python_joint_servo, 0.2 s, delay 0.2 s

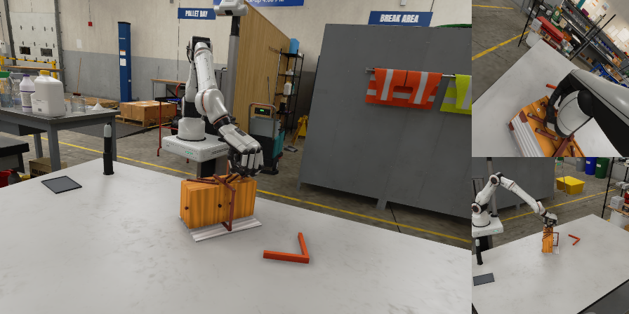R joints -48 30 93 40 46 -98, 403 580 156, -1 8 -100, -13 99 8, 0, tips 24 55 155, 26 77 157, 9 62 99, -14 57 89, -30 57 80. Torso joints 482. Base. Camera 1172 1025 503, -81 -51 -30, -56 82 10
arm.servo_j([-0.843, 0.526, 1.623, 0.698, 0.804, -1.704])
arm.gripper.move(0.000)
arm.move_thumb(0.024, 0.055, 0.155)
arm.move_index(0.026, 0.077, 0.157)
arm.move_middle(0.009, 0.062, 0.099)
arm.move_ring(-0.014, 0.057, 0.089)
arm.move_little(-0.030, 0.057, 0.080)
torso.move(0.482)
base.move(0.000, 0.000, 0.000)

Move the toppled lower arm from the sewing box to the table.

arm.servo_j([-0.800, 0.494, 1.707, 0.951, 0.816, -1.966])
arm.move_thumb(0.024, 0.058, 0.154)
arm.move_index(0.026, 0.074, 0.156)
arm.move_middle(0.009, 0.062, 0.097)
arm.move_ring(-0.014, 0.058, 0.086)
arm.move_little(-0.030, 0.057, 0.079)
